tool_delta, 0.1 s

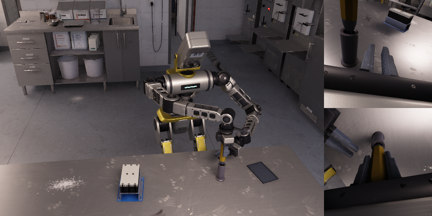R 306 932 1211, 1 100 0, 11 0 -99, 28. L 300 1016 1290, -80 15 -59, -59 0 80, 15. Base. Camera 1864, 0 49 87, 100 0 0

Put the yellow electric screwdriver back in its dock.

R500500502500500500472 L500500500 B500500500
